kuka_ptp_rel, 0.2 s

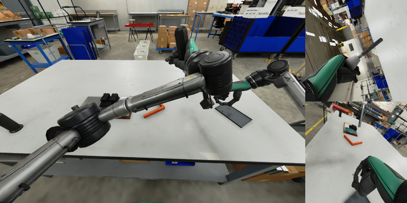R joints 59 48 -22 73 94 -96 -49, 558 -318 77, -19 15 -97, 44 89 5, 0, tips 17 38 106, 19 51 108, 6 44 70, -10 41 63, -22 40 57. L joints 83 -2 -66 99 -17 -103 -7, 584 -52 282, 67 69 -29, -74 65 -16, 0, tips 16 -63 116, 22 -47 118, 4 -31 116, -10 -37 73, -23 -36 71. Torso joints 151. Base. Head 2 29. Camera 200 2 433, 73 2 -69, 3 -100 -1

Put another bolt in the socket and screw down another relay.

R: PTP_REL {A1 0.85, A2 -1.84, A3 -0.17, A4 -1.12, A5 0.62, A6 0.28, A7 7.88}
L: GRIP(0.6)
